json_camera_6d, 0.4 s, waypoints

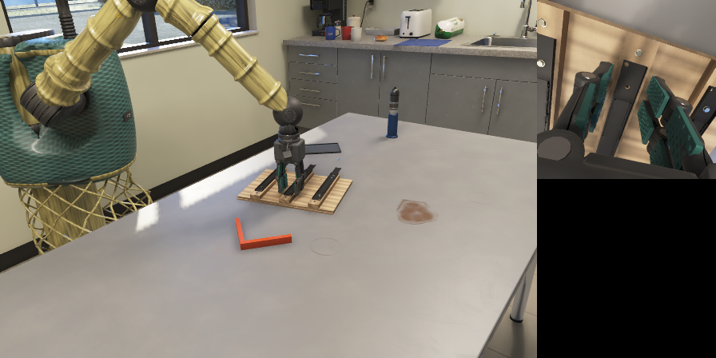R 69 20 1304, 6 91 42, -91 -12 39, 40. Base. Camera 1374, -6 -91 -42
{"arm": {"position": [0.069, 0.020, 1.304], "rotation": [-0.409, 0.405, -0.818, -0.911, -0.125, 0.394], "gripper": 0.040}, "base": [0.000, 0.000, 0.000]}

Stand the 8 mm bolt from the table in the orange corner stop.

{"arm": {"position": [0.070, 0.010, 1.301], "rotation": [-0.454, 0.399, -0.797, -0.889, -0.145, 0.434], "gripper": 0.041}, "base": [0.000, 0.000, 0.000]}
